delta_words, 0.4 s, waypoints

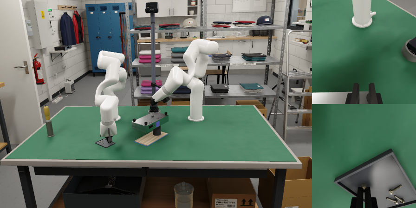R -331 766 1604, -8 94 33, -97 0 -25, 2. L -31 576 1756, -56 67 48, 65 -1 76, 13. Camera 797, -1 32 95, 100 3 0

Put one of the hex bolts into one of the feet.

R right 0 close 2 L left 10 up 17 near 5 tipnear 6 ccw 23 tipright 10
